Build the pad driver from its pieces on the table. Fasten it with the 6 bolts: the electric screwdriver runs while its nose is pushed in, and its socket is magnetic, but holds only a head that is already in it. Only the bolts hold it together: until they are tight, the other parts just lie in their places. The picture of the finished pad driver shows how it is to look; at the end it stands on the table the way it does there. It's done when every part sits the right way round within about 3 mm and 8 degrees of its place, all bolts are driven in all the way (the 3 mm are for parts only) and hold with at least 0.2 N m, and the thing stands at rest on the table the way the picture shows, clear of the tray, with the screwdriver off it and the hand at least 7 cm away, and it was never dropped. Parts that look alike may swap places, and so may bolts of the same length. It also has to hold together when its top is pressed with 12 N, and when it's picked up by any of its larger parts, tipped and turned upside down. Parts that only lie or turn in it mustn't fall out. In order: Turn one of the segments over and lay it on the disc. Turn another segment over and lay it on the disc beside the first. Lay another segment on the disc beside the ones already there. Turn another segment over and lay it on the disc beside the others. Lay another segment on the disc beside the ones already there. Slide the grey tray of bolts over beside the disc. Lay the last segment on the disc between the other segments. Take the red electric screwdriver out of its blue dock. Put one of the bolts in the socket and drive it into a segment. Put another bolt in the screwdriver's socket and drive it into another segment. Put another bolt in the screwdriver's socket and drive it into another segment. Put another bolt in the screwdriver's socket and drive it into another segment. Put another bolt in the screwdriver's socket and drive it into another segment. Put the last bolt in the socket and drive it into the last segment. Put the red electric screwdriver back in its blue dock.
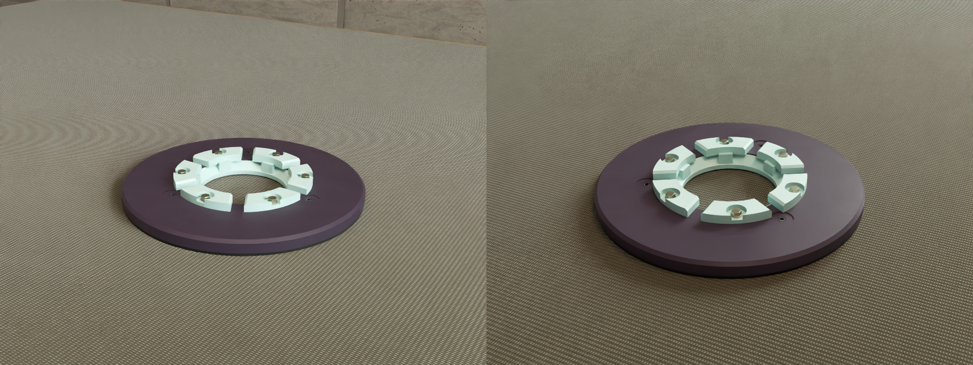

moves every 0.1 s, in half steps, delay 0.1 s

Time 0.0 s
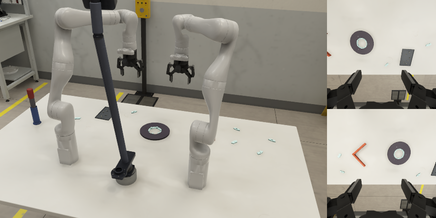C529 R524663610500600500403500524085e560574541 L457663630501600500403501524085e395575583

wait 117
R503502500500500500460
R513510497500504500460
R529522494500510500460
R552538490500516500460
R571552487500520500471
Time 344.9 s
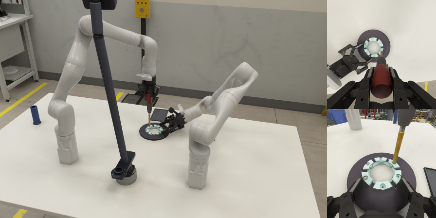C529 R500740616412546490489500599081e604641590 L483696623501600500408501540034e416585596

hold
hold
L499510498
hold
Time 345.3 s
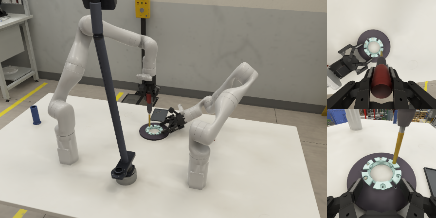C529 R500740616412546490489500599081e604641590 L483696623500600500408500540034e416585596

hold
L500508500
hold
hold
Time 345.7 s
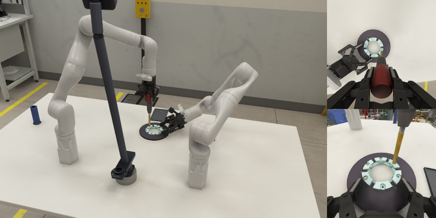C529 R500740616412546490489500599081e604641590 L483696623501600500408501540034e416585596

hold
hold
hold
hold
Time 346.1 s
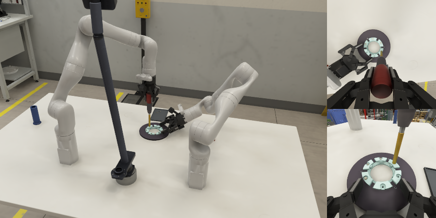C529 R500740616412546490489500599081e604641590 L483696623501600500408501540034e416585596

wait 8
L500504500
L500500500
L499494498
L499490498
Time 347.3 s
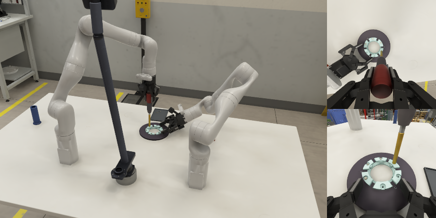C529 R500740616412546490489500599081e604641590 L483695623501600500408501540034e416585596

L500482500
L503474500
L503464500
R502512499502500499504 L502462496
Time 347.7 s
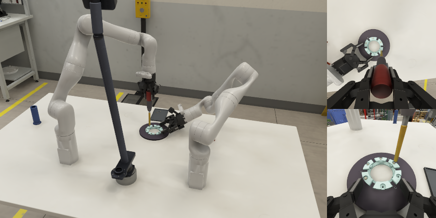C529 R500740616412546490489500599081e604641590 L482691623501600500408500540034e415584594

R509500498 L500444500500494500500
R517484501 L496432501500488500500
R527460511 L488432502500484500500
R527440519499500498500 L479440502500484500500
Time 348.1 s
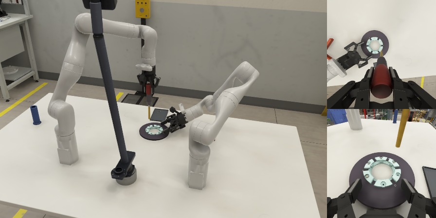C529 R502738616412547490489500599085e605639589 L482680623501600501406501535034e413582592

R519450531496500485500 L467446502500484500500
R506466545494502474500 L457448502500486500500
R492478556493502467500 L446454504500484500500
R490486563492504462500 L437460506498484501500
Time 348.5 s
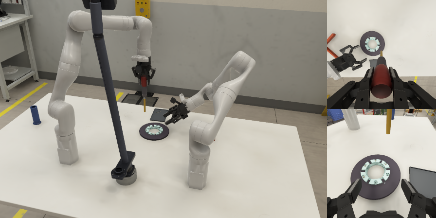C529 R505728624419557490491504599085e597625586 L474668624501600501403501524034e407578587

R482490565493502461500 L431466508500486500500
R482496568495504463500 L430470507500486500500
R480498566495504463500 L437476506500486500500
R483496567495506463460 L450480506498490501500
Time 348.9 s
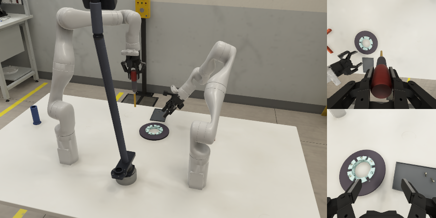C529 R502727638436576488496512599085e574614591 L460662625501600501401501513034e397574580

R480492566497506463460 L464488504498494501500
R485496565497506463460 L479492502500496500500
R483496564497506463460 L489496499
R486500561497506463460 L497496500
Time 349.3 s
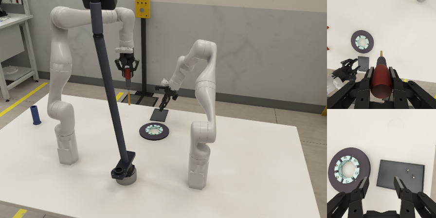C529 R499725652458590488504515599047e552612595 L453660626501600500400501509034e393572576

R485504557499508462469
R487508553500508460500
R488516544499508459500
R493524538499508456500
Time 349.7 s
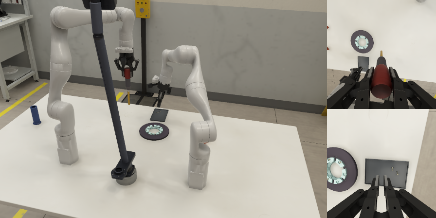C529 R496726665487598489515513598010e526624601 L453659626501600500400501509034e393572575

R495534525501510455500
R497540515504510455500
R502540509505508459500
R503536503504506465500
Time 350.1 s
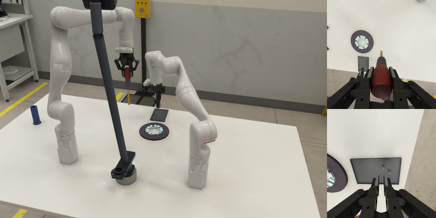C529 R495732669513599490524506597010e512636604 L453659626501600500400501509034e393572575

R504526502502504475500
R500518500501502483500
hold
hold
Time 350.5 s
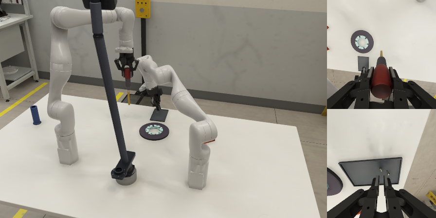C529 R496736670529595491527500596010e503649604 L453659626501600500400501509034e393572575

R503502500
hold
hold
hold
hold
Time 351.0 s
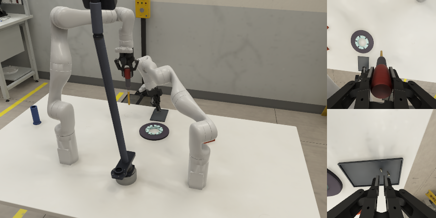C529 R496737669529595491527500596010e502650604 L453659626501600500400501509034e393572575

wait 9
R500504500500498500500
R500510500500496500500
R499514498500496500500
R499514498500496500500
R500510500
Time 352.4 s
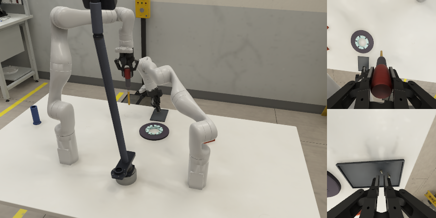C529 R496739669529595492526500597010e502649604 L453659626501600500400501509034e393572575

R500510500
R500510500
R500510500
hold
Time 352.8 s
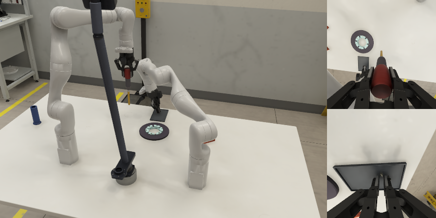C529 R496741669529595492524501597010e502650604 L453659626501600500400501509034e393572575

R500504500500500500495
R500504500
hold
hold
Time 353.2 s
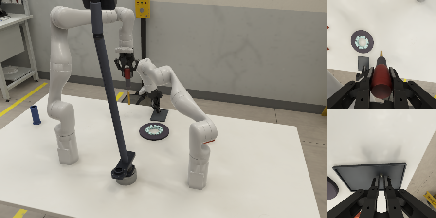C529 R496741669529595492524500597006e501650604 L453659626501600500400501509034e393572575

R502504499500500500505
R502502499
R502500499
hold
